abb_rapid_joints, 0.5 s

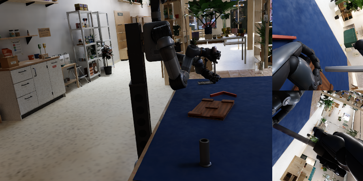R joints 12 13 -63 117 -49 -69 -18, 480 37 296, 85 -44 -30, 46 89 -2, 0, tips 66 96 78, 24 35 80, 6 29 70, -12 26 65. L joints 0 55 -36 117 110 -23 44, 428 58 157, -14 -99 1, -84 13 53, 0, tips 17 -41 107, 24 -51 109, 6 -44 68, -13 -42 61. Torso joints 728. Base. Camera 38 -1691 576, -10 96 -25, 99 7 -11
T_ROB_R: MoveAbsJ [11.7,12.8,-63.3,117.2,-48.6,-69.3,-18.0], vmax, fine, tool0;
T_ROB_R: g_MoveTo 0.0;
T_ROB_R: Set_thumb [66.2,96.1,78.3];
T_ROB_R: Set_index [23.6,34.6,80.2];
T_ROB_R: Set_middle [5.6,29.2,69.8];
T_ROB_R: Set_ring [-11.9,26.2,64.7];
T_ROB_L: MoveAbsJ [0.0,55.5,-36.0,117.2,109.6,-23.4,44.3], vmax, fine, tool0;
T_ROB_L: g_MoveTo 0.0;
T_ROB_L: Set_thumb [17.0,-41.3,107.0];
T_ROB_L: Set_index [24.3,-51.4,108.5];
T_ROB_L: Set_middle [5.6,-44.1,68.1];
T_ROB_L: Set_ring [-13.3,-41.5,60.9];
Set_torso [727.7];
Set_base [0.0,0.0,0.0];

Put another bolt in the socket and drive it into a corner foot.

T_ROB_R: MoveAbsJ [11.7,12.7,-63.3,117.3,-48.5,-69.4,-18.1], vmax, fine, tool0;
T_ROB_R: Set_thumb [67.2,95.3,79.1];
T_ROB_R: Set_index [23.6,34.9,72.5];
T_ROB_R: Set_middle [5.6,31.8,61.7];
T_ROB_R: Set_ring [-11.9,29.5,57.9];
T_ROB_L: MoveAbsJ [0.0,55.3,-36.0,117.3,109.6,-23.2,44.4], vmax, fine, tool0;
T_ROB_L: Set_thumb [17.8,-42.7,106.6];
T_ROB_L: Set_index [24.3,-47.6,105.7];
T_ROB_L: Set_middle [5.6,-44.1,68.0];
T_ROB_L: Set_ring [-13.2,-41.1,61.1];
